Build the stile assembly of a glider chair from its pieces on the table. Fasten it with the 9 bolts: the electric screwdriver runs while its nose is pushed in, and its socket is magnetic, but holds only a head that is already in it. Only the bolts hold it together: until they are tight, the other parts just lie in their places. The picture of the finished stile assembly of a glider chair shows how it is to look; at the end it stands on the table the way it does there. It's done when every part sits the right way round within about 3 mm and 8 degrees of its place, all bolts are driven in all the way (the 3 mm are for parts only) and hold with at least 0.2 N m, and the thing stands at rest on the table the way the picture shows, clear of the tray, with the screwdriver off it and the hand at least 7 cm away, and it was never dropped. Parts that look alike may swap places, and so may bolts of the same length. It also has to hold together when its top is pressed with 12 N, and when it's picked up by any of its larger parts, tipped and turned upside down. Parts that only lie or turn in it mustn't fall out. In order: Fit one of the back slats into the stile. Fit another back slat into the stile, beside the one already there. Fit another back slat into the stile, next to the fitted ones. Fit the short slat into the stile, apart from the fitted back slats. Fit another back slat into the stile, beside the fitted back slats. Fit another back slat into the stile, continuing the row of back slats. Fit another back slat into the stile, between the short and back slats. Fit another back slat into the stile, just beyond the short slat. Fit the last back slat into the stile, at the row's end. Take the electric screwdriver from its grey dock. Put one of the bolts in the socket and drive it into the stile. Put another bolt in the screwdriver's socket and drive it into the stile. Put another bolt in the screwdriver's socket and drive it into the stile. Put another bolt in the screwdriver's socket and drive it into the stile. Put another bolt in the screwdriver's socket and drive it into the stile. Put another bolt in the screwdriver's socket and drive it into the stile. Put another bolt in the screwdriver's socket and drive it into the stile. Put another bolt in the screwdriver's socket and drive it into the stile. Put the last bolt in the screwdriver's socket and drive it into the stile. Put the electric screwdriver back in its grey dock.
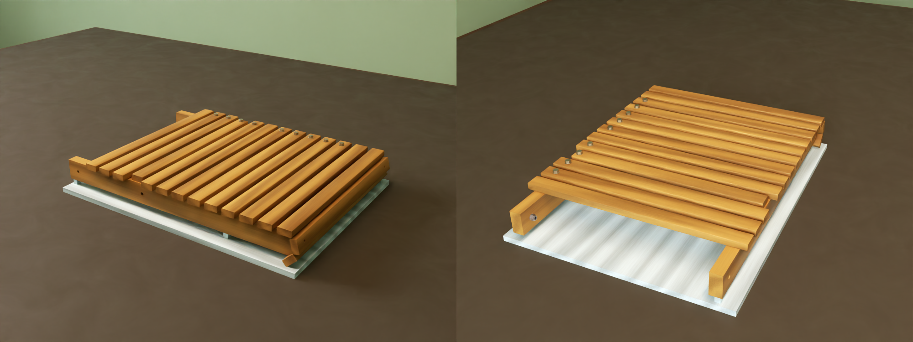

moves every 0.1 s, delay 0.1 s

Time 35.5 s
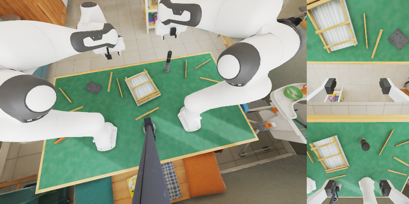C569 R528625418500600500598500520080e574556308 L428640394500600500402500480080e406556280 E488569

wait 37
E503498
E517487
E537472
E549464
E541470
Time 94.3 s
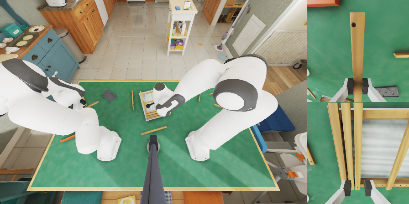C559 R513700356503600501472500596024e571562310 L349703355521598494456515589014e385563301 E500560

L548477519489484483500
L548477519488485483500
L549478519488485483500
L549479518487486484500
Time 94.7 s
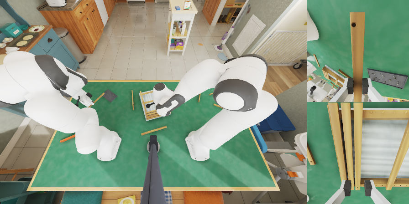C559 R513700356503600501472500596024e570562310 L372693363548587486443543570014e400560309 E500560

R500499500 L548479518485486484500
R499496503500500502500 L548480519484487484500e470502491
R498491508501499505503 L548482518484487484500
R496483516503498510500 L548482518483488484500
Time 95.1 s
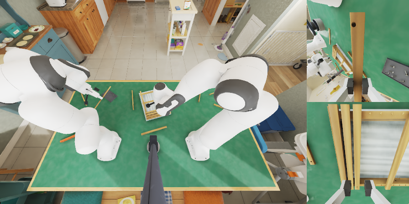C559 R513699357501600501472499596024e571562309 L393685371569570480443569546014e398561309 E500560

R493476522504498514500 L548483518482489485500
R491472527505497517500 L546485518482491486500
R490470530506497519500 L544486517483492487500
R490470531506497519500 L540488516483493487500
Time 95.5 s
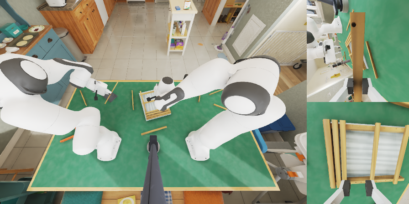C559 R510690365483598506470489595027e575561305 L411679377583551477453586520014e381565308 E500560

R491472530506497519500 L539489515483494488500e469520514
R491474529506498519500 L538490515483495488500
R492476530507498519500 L539491515483496489500
R491477531507497519500 L540492515482496489500
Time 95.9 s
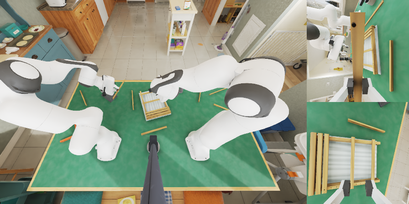C559 R506677380452587514472470591027e577560303 L430673385593527474470595490014e369573314 E500560

R491477533507497521500 L543491516481497488500
R490477536508497524500 L547490518479498486500
R488481537508497524500 L550491519478499486500
R486485536508498522500 L550493519477500486500
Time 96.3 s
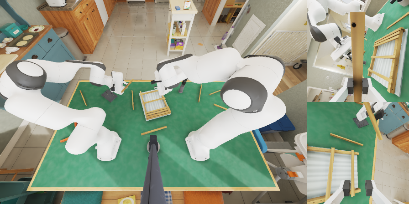C559 R501667394427565520480451585027e577560307 L449668392596501473488592462014e362583325 E500560

R484491530507498518500 L550493520477501486500
R484497524505499514500 L549493520477502486500e499544540
R485501515503499509500 L546494518479503487500
R488504508 L540496516482503489500
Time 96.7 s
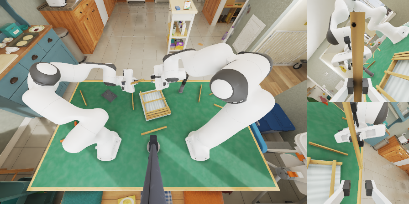C559 R494664406413544524491440580027e574563316 L469665400593473474503575434014e360600342 E500560

R492504503 L530497512486503492500
R496503500 L520499508491502495500
L511501504495501497500
hold
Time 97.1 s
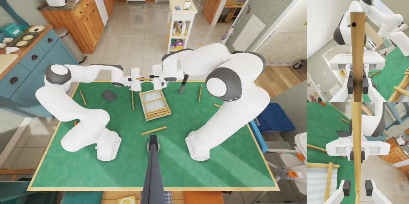C559 R492665408413542524492439579027e572565319 L480663404588459476507562422014e364612353 E500560

L501501500
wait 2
R500500500
hold
R499500500
R496502501
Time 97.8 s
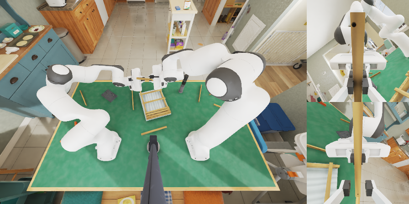C559 R492665407413542524492440579027e572565319 L481663405587458476508561421014e364613354 E500560

R492503502
R488505503
R488505503500501500500
R491504502
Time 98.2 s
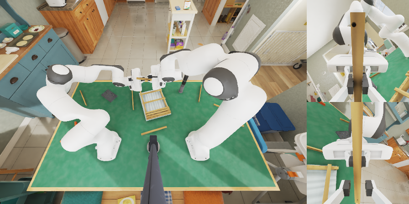C559 R488667408413543524492440579027e570566321 L481663405587458476508561421014e364613354 E500560

R494502501
R496502500
R497502500
R498501501
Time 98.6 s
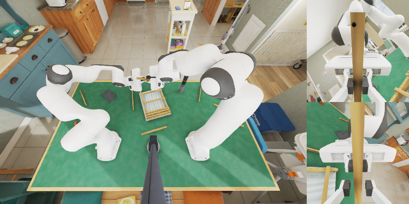C559 R485668409413543524493440579027e568567323 L481663405587458476508561421014e364613354 E500560

hold
hold
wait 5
R500500500500500500496
hold
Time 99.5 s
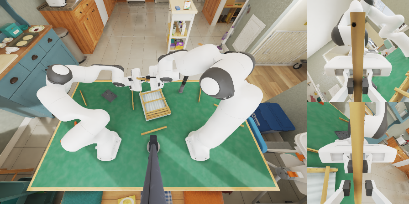C559 R485668409413543524493440579027e568568323 L481663405587458476508561421014e364613354 E500560

hold
R500500500500500500496
hold
R500500500500500500496
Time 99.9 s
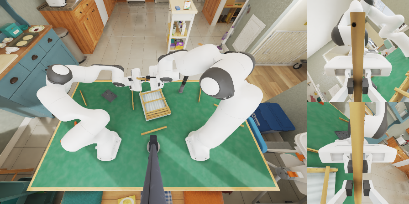C559 R485668409413543524493440579019e568568323 L481663405587458476508561421014e364613354 E500560

hold
R500500500500500500496
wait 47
L500500500500500500516
hold
hold
hold
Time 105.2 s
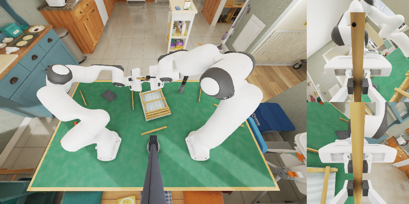C559 R485668409413543524493440579015e568568323 L481663405587458476508561421014e364613354 E500560

hold
hold
L498501501
L495502502
R500500499500500499500 L490505503
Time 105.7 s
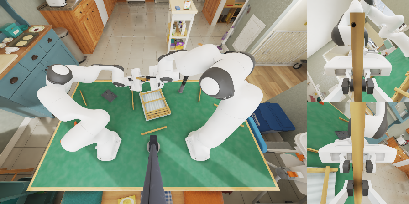C559 R485668409413543524493440579015e568568323 L481663405587458476508561421030e364613354 E500560

R502501497499500498500 L484508504
R504504491498500495500 L478510505501500502540
R508507484496501490500 L476510503502500505540
R512511476494502484500 L477507500504500509540
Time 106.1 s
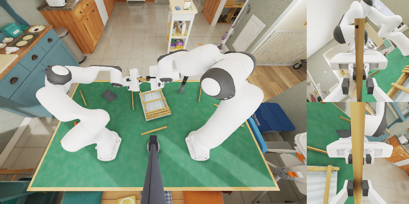C559 R486669407414546524491441580015e568567322 L475667406588459476507561421030e362614352 E500560

R517515469492503479500 L479505495507501514540
R519518465491503476500 L482502492509502518532
R519518466492503476500 L485501490510502520500
R518519467493503477500 L487501489510502521500
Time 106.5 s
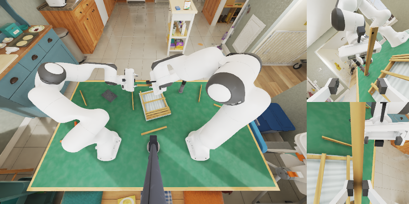C559 R493675395431570520479455587015e569564315 L466669405594478473494568427076e362602346 E500560

R516519469494503479500 L488502489509502519500e517462478
R515519472494503481500 L489503490508502518500
R515520472494503482500 L489505491508502517500
R515521472495503482500 L489505491508503517500
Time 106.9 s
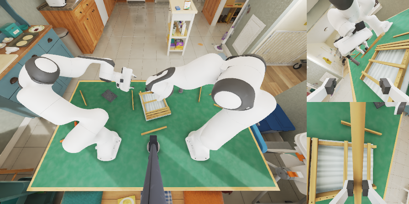C559 R500683382457589513472473592015e570563310 L460670400595509469473572437079e370585337 E500560

R514521471495503482500e499499494 L488507491508503517500
R516523470495503481500 L488509490509503519500
R517526470495503481500 L485513488510504521500
R516529474495502483500 L484517487510504523500
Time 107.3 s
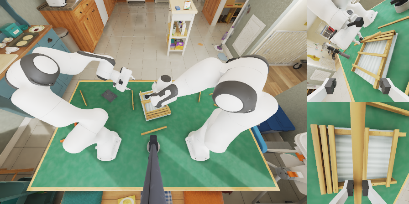C559 R506692370483598507471488595015e570562308 L455673396588537469452570447079e381573329 E500560

R511528481496501487500 L483520488510504524500
R506525489497501492500 L483523488510505524500
R502521495e479509504 L482526488510505524500
R500516499 L483529487510506524500
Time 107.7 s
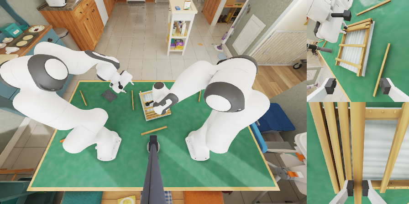C559 R511703362502600502472498596015e563565310 L449680392571565471430558459079e398564320 E500560

R500511500 L482532487510506525500
R500506500 L482534487510506525500
R500502500 L482535488510505525500
L484534488509505523500
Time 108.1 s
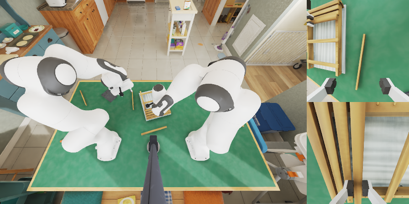C559 R511709361503600501473500596015e558567311 L441693386541588477410535472079e406562318 E500560

L486531489508505520500
L490525492506504516500
L494518494504503511500
L497510496503502506500
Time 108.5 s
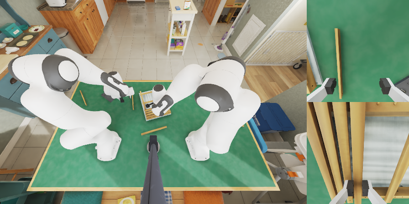C559 R511709361503600501473499596015e558567312 L434706382510599487402507482079e405565324 E500560

L498505498
hold
hold
hold
